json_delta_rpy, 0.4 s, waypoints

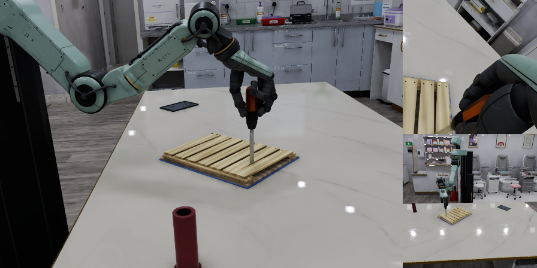R 495 527 171, 0 -1 -100, 27 96 -1, 19, tips 20 36 148, 31 72 149, 8 76 149, -14 51 67. Base. Camera 1287 -96 445, -82 48 -32, 52 85 -5

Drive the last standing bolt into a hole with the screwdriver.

{"arm": {"position": {"x": 0.2, "y": 4.5, "z": 19.7}, "rotation": {"roll": 0.1, "pitch": -0.1, "yaw": 0.0}, "grip": 0.04, "thumb": {"thumb_x": 2.8, "thumb_y": 38.1, "thumb_z": -16.0}, "index": {"index_x": -2.4, "index_y": -15.8, "index_z": -5.9}, "middle": {"middle_x": -0.6, "middle_y": -21.5, "middle_z": -10.1}}, "base": {"forward": 0.2, "left": 0.0, "turn_left": 0.0}}
